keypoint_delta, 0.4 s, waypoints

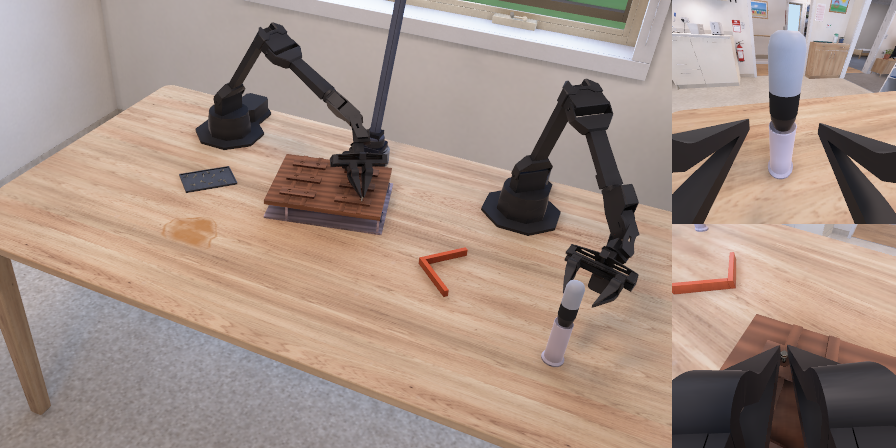R 109 1000 1511, 10 66 -74, -98 -8 -20, 6. L 545 941 1066, -63 29 -72, -76 1 65, 62. Camera 1085, 2 59 81, 100 -4 0

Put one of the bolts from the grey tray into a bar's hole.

R500504501493499498504500501 L500500500500499501500501501
